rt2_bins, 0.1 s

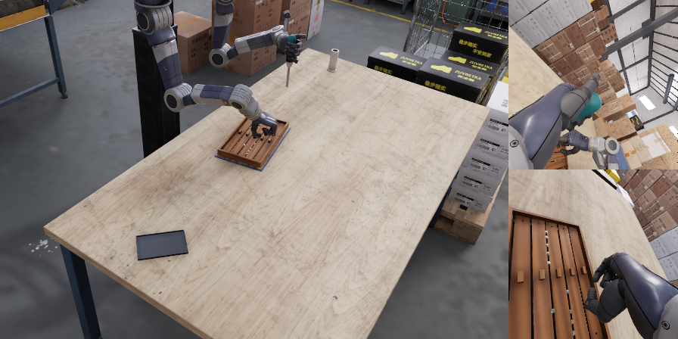R 527 -126 65, 0 0 -100, 48 88 0, 4, tips 18 33 106, 18 61 108, 6 44 75, -10 40 66, -21 39 60. L 462 96 334, 11 -97 20, -99 -11 3, 0, tips 65 -96 78, 21 -45 88, 5 -39 82, -11 -36 76, -30 -55 79. Base. Camera 1277 -1450 1115, -40 68 -62, 83 55 7

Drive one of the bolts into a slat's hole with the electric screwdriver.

0 128 128 128 128 128 128 244 128 128 128 128 128 128 128 128 128 128 128 128 128 128 128 124 115 120 128 128 119 255 128 128 128 128 128 128 128 128 128 128 128 128 128 128 128 128 128 128
